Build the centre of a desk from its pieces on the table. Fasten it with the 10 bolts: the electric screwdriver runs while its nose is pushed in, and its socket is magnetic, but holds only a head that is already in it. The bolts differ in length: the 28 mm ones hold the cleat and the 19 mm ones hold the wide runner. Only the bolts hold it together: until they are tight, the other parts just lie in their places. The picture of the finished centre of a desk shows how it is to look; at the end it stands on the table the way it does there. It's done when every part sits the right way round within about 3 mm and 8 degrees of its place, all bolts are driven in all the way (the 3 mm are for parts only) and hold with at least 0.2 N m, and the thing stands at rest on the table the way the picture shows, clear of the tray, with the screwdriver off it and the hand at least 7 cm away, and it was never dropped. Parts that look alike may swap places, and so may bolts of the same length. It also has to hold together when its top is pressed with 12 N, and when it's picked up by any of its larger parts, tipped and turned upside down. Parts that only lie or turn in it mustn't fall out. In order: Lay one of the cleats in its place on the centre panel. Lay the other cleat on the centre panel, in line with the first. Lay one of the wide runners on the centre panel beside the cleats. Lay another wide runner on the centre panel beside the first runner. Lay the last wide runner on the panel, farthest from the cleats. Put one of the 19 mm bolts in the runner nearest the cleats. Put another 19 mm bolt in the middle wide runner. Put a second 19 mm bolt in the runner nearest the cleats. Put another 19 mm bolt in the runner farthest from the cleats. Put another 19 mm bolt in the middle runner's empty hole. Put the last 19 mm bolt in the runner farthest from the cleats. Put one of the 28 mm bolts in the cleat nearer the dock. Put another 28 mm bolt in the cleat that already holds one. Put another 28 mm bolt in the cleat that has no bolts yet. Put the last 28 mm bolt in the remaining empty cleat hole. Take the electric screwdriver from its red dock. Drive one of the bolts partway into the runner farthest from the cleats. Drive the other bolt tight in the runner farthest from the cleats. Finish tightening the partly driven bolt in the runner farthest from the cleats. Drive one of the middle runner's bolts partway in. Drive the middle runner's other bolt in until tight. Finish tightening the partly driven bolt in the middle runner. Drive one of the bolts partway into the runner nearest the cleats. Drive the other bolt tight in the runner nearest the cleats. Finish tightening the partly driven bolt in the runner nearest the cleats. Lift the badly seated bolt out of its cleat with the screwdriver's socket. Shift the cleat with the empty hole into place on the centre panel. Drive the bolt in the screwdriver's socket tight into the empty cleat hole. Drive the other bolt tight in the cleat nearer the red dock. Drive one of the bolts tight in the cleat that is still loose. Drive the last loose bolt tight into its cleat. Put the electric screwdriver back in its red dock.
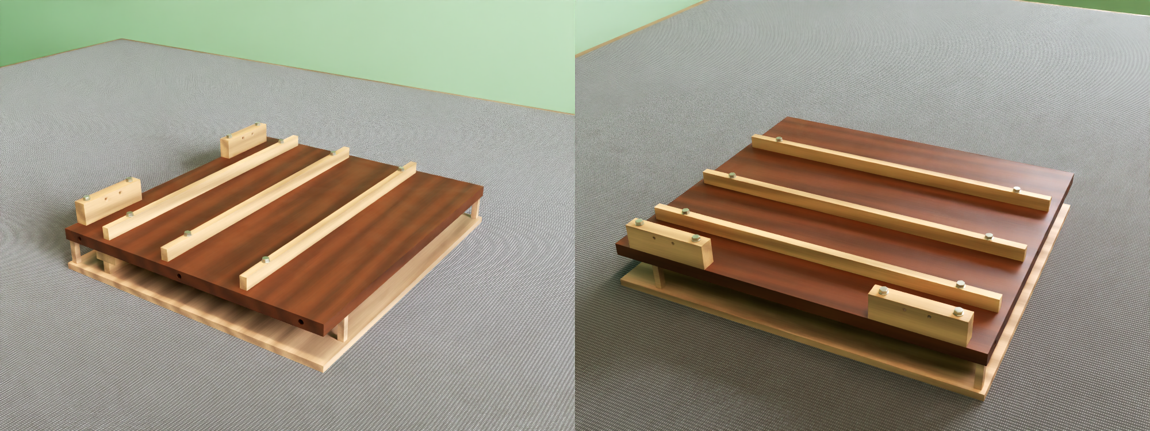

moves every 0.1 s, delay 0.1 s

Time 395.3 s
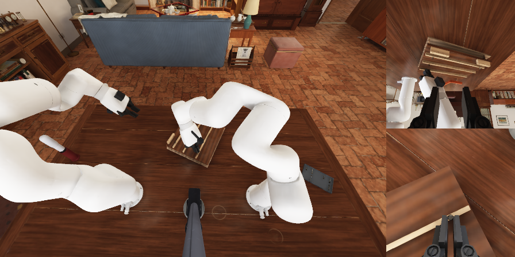C554 R505682343533583455421498439006e538575298 L423639377564577498503500600030e404560278

hold
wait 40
R500500500500500500511
hold
hold
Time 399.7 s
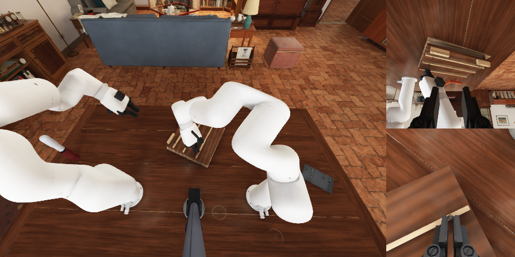C554 R505682343533583455421498439006e538575299 L423639377564577498503500600030e404560278

hold
hold
hold
R500498500
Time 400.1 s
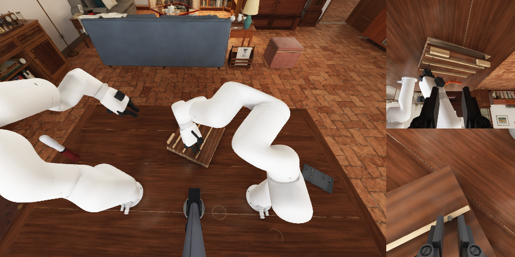C554 R505682343533583455421498439018e538575299 L423639377564577498503500600030e404560278

R501493500
R504486503501500501500
R509478507503502502500
R516476514506504503500
